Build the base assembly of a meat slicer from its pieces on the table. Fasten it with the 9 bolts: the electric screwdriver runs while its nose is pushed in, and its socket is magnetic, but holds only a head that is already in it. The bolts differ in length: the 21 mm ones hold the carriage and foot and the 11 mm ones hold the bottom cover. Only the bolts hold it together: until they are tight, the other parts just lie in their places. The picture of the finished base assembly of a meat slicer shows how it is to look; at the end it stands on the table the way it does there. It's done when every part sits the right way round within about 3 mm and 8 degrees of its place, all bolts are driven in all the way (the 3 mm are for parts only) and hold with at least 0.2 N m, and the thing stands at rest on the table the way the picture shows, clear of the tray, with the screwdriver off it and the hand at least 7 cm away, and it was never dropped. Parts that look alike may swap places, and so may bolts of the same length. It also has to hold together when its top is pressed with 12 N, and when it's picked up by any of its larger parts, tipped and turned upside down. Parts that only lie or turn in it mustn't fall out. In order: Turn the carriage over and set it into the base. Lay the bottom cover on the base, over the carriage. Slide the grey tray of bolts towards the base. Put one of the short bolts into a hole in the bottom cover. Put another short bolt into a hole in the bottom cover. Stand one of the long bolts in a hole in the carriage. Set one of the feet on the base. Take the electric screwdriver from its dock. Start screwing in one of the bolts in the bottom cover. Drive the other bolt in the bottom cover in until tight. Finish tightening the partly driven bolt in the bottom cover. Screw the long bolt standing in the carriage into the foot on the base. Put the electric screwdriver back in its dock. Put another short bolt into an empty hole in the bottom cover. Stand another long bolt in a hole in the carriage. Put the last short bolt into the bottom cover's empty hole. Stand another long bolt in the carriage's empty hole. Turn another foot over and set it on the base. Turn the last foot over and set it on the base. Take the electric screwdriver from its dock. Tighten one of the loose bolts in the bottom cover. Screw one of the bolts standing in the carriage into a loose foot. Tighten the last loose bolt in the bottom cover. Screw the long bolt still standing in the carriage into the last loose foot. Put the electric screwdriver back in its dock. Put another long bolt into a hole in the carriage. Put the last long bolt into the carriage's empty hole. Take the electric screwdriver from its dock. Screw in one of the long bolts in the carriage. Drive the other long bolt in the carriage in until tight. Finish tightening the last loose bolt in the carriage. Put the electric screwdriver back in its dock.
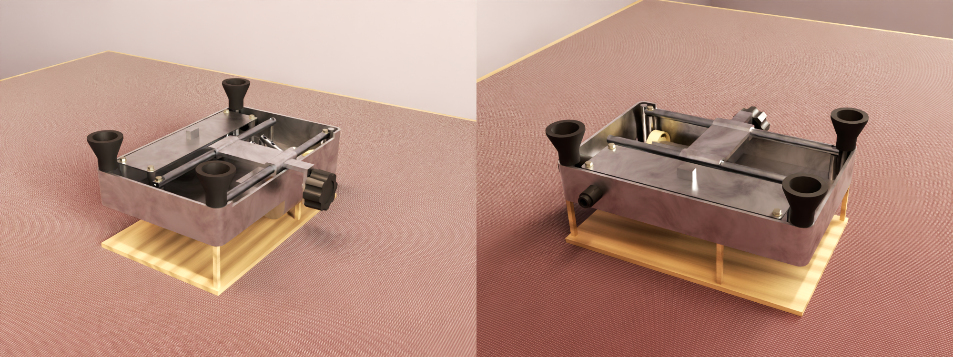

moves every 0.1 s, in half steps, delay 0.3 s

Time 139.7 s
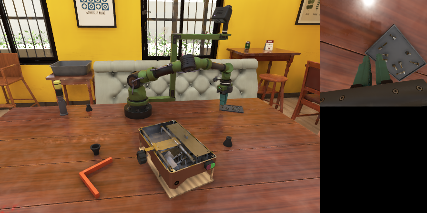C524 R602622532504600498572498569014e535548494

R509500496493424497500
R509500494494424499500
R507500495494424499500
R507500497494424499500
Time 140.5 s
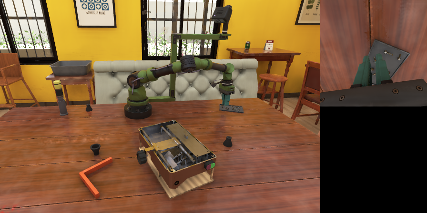C524 R606622530509600497464506593014e535549493

R509498494490424500500
R509498496490426500500e501504496
R507500497490426500500
R507500495490426500500
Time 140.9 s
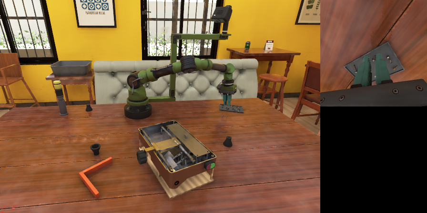C524 R608622529511599496418511557014e535550493

R509500494490426500500
R509500494488426500500
R507500497487426498500e501504496
R507498497487424498500
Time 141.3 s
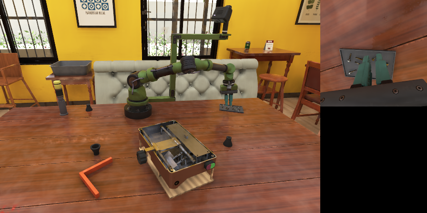C524 R610621528513599496401514502014e535550493

R507500495486424501500
R509500494486426501500
R509500494486430501500
R507498497488436500500e501506496
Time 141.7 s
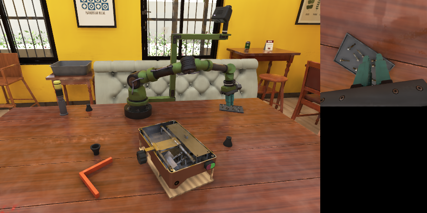C524 R611621527516599495416511447014e535550493

R506498499490448500500
R504500497494466499500
R504500499496480499500
R502500500498490498500
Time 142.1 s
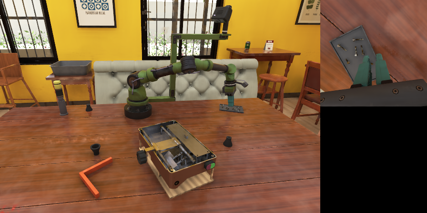C524 R613621526518598495456503410014e536551493

hold
hold
hold
hold
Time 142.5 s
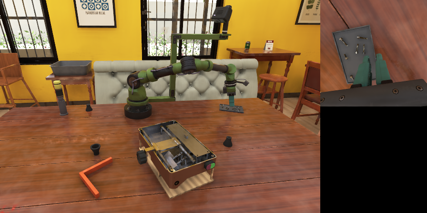C524 R614621526520598494473500404014e536551492

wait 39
R502504500
R502510498
R504518497
R504524497
R506526497
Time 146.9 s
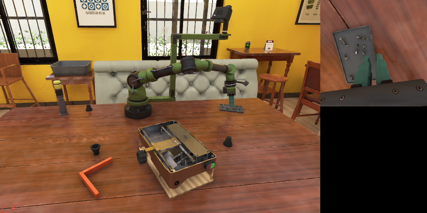C524 R614621526520598494473500404014e536551492

R508526498
R504522499
R502514500
hold
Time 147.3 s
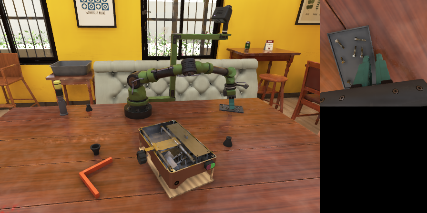C524 R615626525520598494473500404014e537554492

R500502500
R500502500500500500486
hold
R500500500
